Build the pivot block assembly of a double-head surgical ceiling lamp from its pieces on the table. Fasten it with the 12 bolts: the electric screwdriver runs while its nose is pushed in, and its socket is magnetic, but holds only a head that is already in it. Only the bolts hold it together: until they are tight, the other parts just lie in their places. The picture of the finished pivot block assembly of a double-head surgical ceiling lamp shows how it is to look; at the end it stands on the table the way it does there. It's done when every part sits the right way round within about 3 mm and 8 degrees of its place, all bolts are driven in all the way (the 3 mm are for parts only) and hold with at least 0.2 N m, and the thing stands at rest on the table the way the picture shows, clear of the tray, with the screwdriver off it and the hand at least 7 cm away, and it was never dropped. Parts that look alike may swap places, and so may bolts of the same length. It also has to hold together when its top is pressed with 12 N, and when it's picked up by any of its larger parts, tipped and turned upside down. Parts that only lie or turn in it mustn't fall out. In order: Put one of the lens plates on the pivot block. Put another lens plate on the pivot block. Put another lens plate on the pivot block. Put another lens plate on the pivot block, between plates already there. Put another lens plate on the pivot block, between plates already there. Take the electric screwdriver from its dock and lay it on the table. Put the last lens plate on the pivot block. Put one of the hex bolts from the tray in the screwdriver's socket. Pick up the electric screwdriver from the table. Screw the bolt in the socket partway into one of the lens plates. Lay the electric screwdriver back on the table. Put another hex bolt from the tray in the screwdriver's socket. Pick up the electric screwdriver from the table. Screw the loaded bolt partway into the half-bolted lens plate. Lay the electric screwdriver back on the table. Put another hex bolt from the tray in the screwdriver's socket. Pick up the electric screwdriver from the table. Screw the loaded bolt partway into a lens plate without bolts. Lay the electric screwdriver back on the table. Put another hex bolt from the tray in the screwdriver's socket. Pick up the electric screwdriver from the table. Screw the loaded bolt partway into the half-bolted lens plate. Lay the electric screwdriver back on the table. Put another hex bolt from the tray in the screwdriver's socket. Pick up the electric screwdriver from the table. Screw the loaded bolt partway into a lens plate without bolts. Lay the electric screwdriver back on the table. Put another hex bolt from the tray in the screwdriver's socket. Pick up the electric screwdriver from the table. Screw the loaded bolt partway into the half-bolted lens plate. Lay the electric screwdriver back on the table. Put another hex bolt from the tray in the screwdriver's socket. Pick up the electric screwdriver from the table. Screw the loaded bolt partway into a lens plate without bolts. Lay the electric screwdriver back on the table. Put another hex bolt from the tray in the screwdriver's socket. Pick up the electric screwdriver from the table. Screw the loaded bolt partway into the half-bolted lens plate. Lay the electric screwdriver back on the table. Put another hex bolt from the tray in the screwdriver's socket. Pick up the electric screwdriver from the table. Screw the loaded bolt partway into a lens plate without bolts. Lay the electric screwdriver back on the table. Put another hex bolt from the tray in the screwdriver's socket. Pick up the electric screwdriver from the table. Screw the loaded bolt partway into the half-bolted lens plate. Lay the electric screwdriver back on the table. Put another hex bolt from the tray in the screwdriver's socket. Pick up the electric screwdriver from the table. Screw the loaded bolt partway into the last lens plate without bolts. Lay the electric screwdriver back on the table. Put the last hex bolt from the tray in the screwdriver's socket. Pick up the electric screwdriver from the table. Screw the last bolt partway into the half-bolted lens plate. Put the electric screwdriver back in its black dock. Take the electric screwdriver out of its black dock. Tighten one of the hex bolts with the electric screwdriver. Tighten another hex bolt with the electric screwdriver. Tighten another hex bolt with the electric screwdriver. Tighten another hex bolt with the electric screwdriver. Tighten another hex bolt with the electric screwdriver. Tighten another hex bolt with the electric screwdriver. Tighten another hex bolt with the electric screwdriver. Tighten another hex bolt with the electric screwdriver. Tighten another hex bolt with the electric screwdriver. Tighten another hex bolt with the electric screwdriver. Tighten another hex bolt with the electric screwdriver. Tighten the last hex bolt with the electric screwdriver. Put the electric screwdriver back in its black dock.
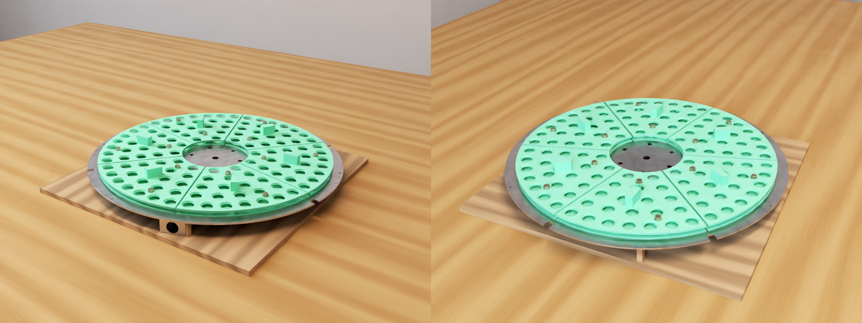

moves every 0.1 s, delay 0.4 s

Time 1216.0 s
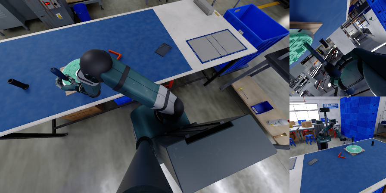C569 R367635339442489581419501442024t515529623i520568625m504569624e463560299

hold
hold
R500501500
R500497500
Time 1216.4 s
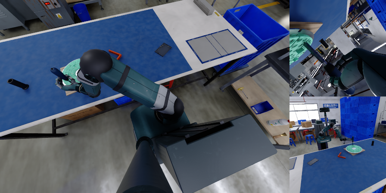C569 R367635339442489581419501442024t515529623i520568625m504569624e463560299

R501491500e500489500
R501487500
R500487500e498488501
R500495500
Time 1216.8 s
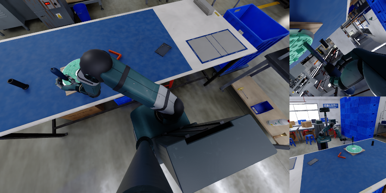C569 R367635339442489581419501442024t515529623i520568625m504569624e464560299

hold
Rt500525491
hold
hold
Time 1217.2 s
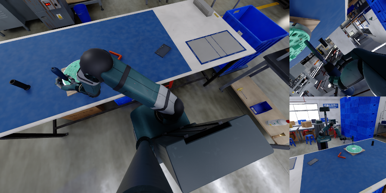C569 R367635338442490581419501442024t518529623i521568625m504568624e464560299

hold
hold
hold
hold
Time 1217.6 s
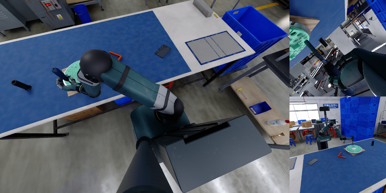C569 R367636338442490581419501442024t518529623i521568625m504568624e464561299

hold
hold
Rt499525491
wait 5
Rm500492497
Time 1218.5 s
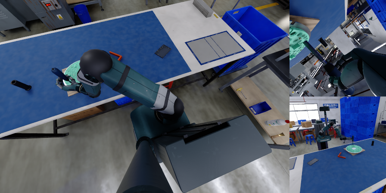C569 R367636338442490581419501442024t516529623i521568625m504568624e464560299

hold
hold
Rt501525490
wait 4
R500498500
